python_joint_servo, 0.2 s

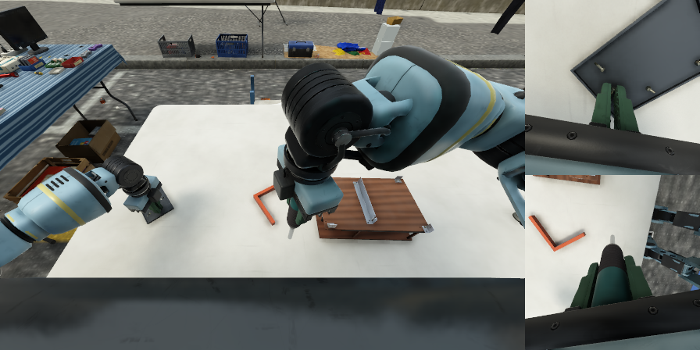R joints 110 24 -79 126 -82 100 -6, 323 -65 297, 0 -2 -100, -95 -31 0, 33. L joints 61 53 -58 90 63 -81 -68, 473 372 18, 0 0 -100, 99 -15 0, 6. Torso joints 463. Base. Camera 153 0 614, 62 0 -78, 0 -100 0
right.servo_j([1.924, 0.425, -1.372, 2.199, -1.430, 1.749, -0.098])
right.gripper.move(0.033)
left.servo_j([1.057, 0.930, -1.007, 1.572, 1.103, -1.414, -1.185])
left.gripper.move(0.006)
torso.move(0.463)
base.move(0.000, 0.000, 0.000)

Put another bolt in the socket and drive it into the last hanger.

right.servo_j([1.925, 0.425, -1.370, 2.198, -1.428, 1.750, -0.099])
right.gripper.move(0.000)
left.servo_j([1.065, 0.930, -1.004, 1.567, 1.108, -1.421, -1.192])
left.gripper.move(0.005)
